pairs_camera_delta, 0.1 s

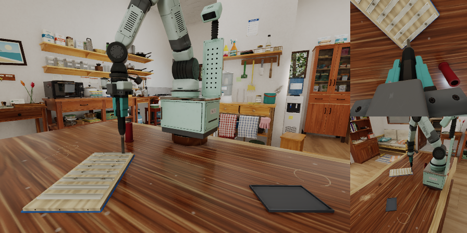R -214 -13 621, 0 99 16, -85 -9 53, 29. Camera 270, 1 -99 -16

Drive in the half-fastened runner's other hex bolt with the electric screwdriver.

position x=-10 y=-1 z=+0 rotation rx=+0.0 ry=+0.6 rz=-3.5 grip=-29
